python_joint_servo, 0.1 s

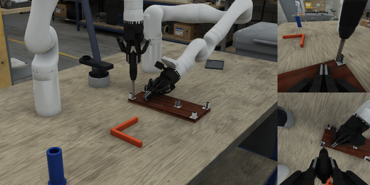R joints 28 15 -32 115 10 52 46, 254 -54 192, 0 1 -100, 93 36 0, 28. L joints -26 86 -59 125 12 3 95, 308 -19 36, -23 -85 -47, -97 26 0, 2. Camera 1074 -1027 571, -58 72 -38, 77 63 1
right.servo_j([0.488, 0.266, -0.563, 2.012, 0.174, 0.907, 0.801])
right.gripper.move(0.028)
left.servo_j([-0.447, 1.494, -1.021, 2.180, 0.204, 0.045, 1.661])
left.gripper.move(0.002)

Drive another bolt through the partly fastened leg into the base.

right.servo_j([0.486, 0.269, -0.561, 2.025, 0.176, 0.889, 0.800])
right.gripper.move(0.000)
left.servo_j([-0.444, 1.494, -1.018, 2.180, 0.203, 0.042, 1.660])
left.gripper.move(0.000)
